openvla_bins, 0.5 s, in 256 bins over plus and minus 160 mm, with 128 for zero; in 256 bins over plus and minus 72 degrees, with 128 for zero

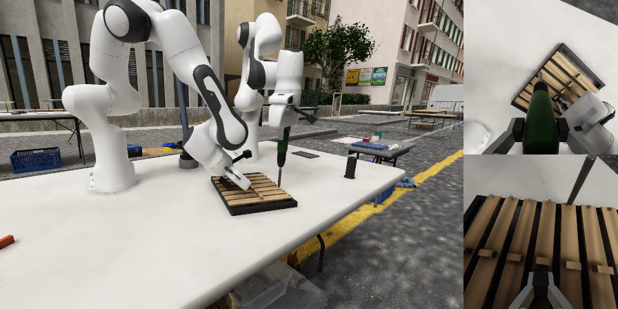R 42 109 846, 65 60 46, 41 23 -88, 0. L 187 -68 801, -3 97 26, -55 20 -81, 38. Camera 355, 2 -97 -25

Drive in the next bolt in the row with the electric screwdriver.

128 128 128 128 128 128 0 128 129 129 128 128 128 88
